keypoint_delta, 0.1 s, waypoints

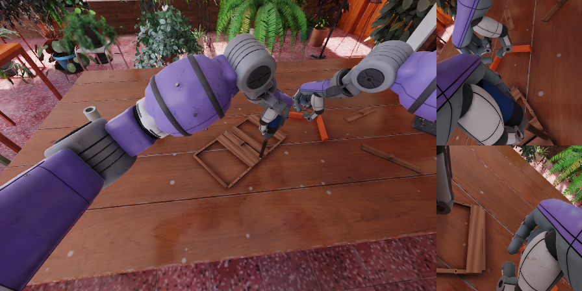R 257 346 412, 0 100 0, -29 0 96, 5, tips 17 33 107, 18 61 108, 7 44 74, -10 40 66. L 139 326 333, -2 100 1, -81 -1 -59, 28, tips 15 -27 124, 21 -70 125, 4 -69 124, -12 -67 122. Base. Head -5 50. Camera 480, 0 77 64, 100 0 0

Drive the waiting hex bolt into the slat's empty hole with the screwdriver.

R500500500499500504501500495t500500500i500500500m500500500r500500499 L500504499513500511489500494t503472490i499516495m500507497r500500500 B500500500 E499500
